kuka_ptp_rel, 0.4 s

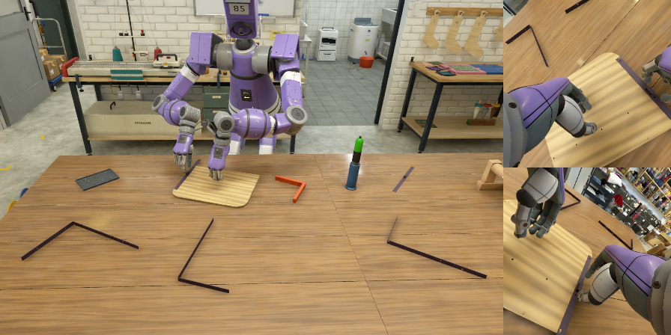R joints 47 39 -42 122 14 -82 52, 465 -140 808, 1 1 -100, 100 0 1, 18, tips 15 24 124, 15 70 125, 7 43 74, -10 40 66. L joints 81 20 -64 90 50 -91 59, 488 6 822, -47 -7 -88, -88 4 47, 29, tips 15 -25 124, 21 -69 125, 4 -69 126, -12 -70 122. Torso joints 416. Base. Camera 1624 437 1547, -84 -21 -50, -26 97 2

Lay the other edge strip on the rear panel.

R: PTP_REL {A1 2.42, A2 0.91, A3 0.37, A4 2.58, A5 2.57, A6 -3.34, A7 0.43}
R: GRIP(17.6)
L: PTP_REL {A1 0.07, A2 0.00, A3 0.03, A4 0.10, A5 0.01, A6 -0.09, A7 0.06}
L: GRIP(29.8)
